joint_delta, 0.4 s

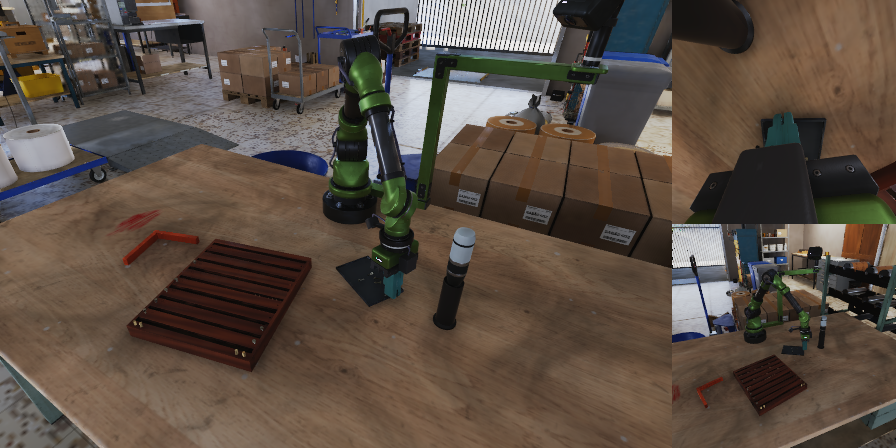R joints -29 30 15 114 -22 41 -29, 291 268 23, 2 5 -100, 94 -35 0, 2. Camera 871 459 586, -72 -42 -54, -51 86 1

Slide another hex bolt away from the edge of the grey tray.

R514474493514513510514501
